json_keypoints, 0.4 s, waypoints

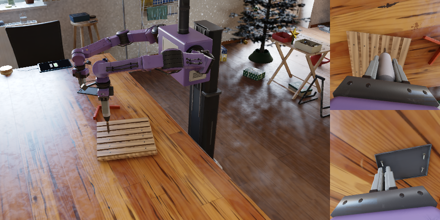R 562 -413 32, 0 0 -100, -75 66 0, 9. L 567 173 177, 1 -1 -100, -32 -95 0, 37. Base. Camera 883 1519 987, -37 -77 -52, -90 43 0
{"right": {"points": [561.8, -412.9, 151.8, 572.4, -422.6, 31.8, 550.9, -403.6, 31.8]}, "left": {"points": [566.3, 174.0, 296.9, 558.3, 146.4, 177.0, 576.6, 200.1, 176.8]}, "base": [0.0, 0.0, 0.000]}

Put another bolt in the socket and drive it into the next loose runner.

{"right": {"points": [561.4, -413.0, 152.0, 572.3, -422.9, 32.0, 550.3, -403.5, 32.0]}, "left": {"points": [566.0, 173.6, 289.6, 559.1, 150.6, 169.7, 574.3, 195.3, 169.6]}, "base": [0.1, 0.0, 0.000]}
